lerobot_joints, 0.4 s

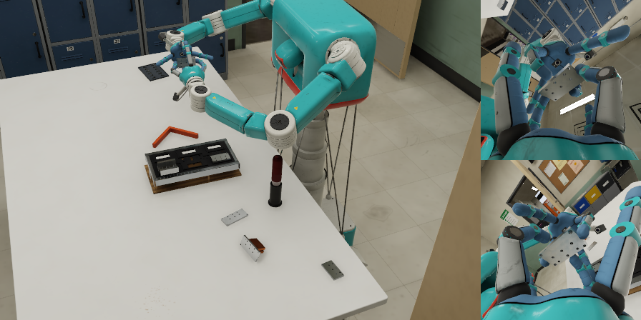R joints 53 41 -45 90 -28 41 -82, 497 -21 359, 1 100 9, 0 9 -100, 44, tips 0 -29 111, 96 0 108, 0 29 111, -90 0 114. L joints 57 37 -51 87 -23 38 3, 496 -20 357, -1 -99 10, 100 -1 0, 59, tips 0 37 123, 76 0 122, 0 -36 123, -76 0 122. Torso joints 469. Base. Camera 817 1650 1233, -24 -76 -61, -96 29 1
{"right_j1.pos": 52.8, "right_j2.pos": 40.9, "right_j3.pos": -45.4, "right_j4.pos": 89.8, "right_j5.pos": -28.3, "right_j6.pos": 41.5, "right_j7.pos": -81.6, "right_grip.pos": 35, "right_thumb_x.pos": 0.0, "right_thumb_y.pos": -28.6, "right_thumb_z.pos": 111.4, "right_index_x.pos": 96.4, "right_index_y.pos": 0.0, "right_index_z.pos": 108.4, "right_middle_x.pos": 0.0, "right_middle_y.pos": 28.8, "right_middle_z.pos": 111.5, "right_ring_x.pos": -90.1, "right_ring_y.pos": 0.0, "right_ring_z.pos": 113.8, "left_j1.pos": 57.3, "left_j2.pos": 37.0, "left_j3.pos": -51.4, "left_j4.pos": 86.9, "left_j5.pos": -22.9, "left_j6.pos": 38.1, "left_j7.pos": 2.8, "left_grip.pos": 47, "left_thumb_x.pos": 0.0, "left_thumb_y.pos": 36.9, "left_thumb_z.pos": 123.0, "left_index_x.pos": 75.7, "left_index_y.pos": 0.0, "left_index_z.pos": 121.9, "left_middle_x.pos": 0.0, "left_middle_y.pos": -36.0, "left_middle_z.pos": 122.8, "left_ring_x.pos": -75.7, "left_ring_y.pos": 0.0, "left_ring_z.pos": 121.9, "t1.pos": 468.7, "forward.pos": 0.0, "left.pos": 0.0, "turn_left.pos": 0.0}

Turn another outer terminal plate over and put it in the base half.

{"right_j1.pos": 52.6, "right_j2.pos": 41.1, "right_j3.pos": -45.3, "right_j4.pos": 89.9, "right_j5.pos": -28.3, "right_j6.pos": 41.6, "right_j7.pos": -81.7, "right_grip.pos": 35, "right_thumb_x.pos": 0.0, "right_thumb_y.pos": -28.4, "right_thumb_z.pos": 111.0, "right_index_x.pos": 95.7, "right_index_y.pos": 0.0, "right_index_z.pos": 108.8, "right_middle_x.pos": 0.0, "right_middle_y.pos": 28.6, "right_middle_z.pos": 111.6, "right_ring_x.pos": -94.3, "right_ring_y.pos": 0.0, "right_ring_z.pos": 109.9, "left_j1.pos": 57.3, "left_j2.pos": 37.0, "left_j3.pos": -51.4, "left_j4.pos": 86.9, "left_j5.pos": -22.9, "left_j6.pos": 38.1, "left_j7.pos": 2.9, "left_grip.pos": 35, "left_thumb_x.pos": 0.0, "left_thumb_y.pos": 17.3, "left_thumb_z.pos": 117.1, "left_index_x.pos": 75.6, "left_index_y.pos": 0.0, "left_index_z.pos": 122.0, "left_middle_x.pos": 0.0, "left_middle_y.pos": -10.0, "left_middle_z.pos": 113.9, "left_ring_x.pos": -75.6, "left_ring_y.pos": 0.0, "left_ring_z.pos": 122.0, "t1.pos": 468.8, "forward.pos": 0.0, "left.pos": 0.0, "turn_left.pos": 0.0}
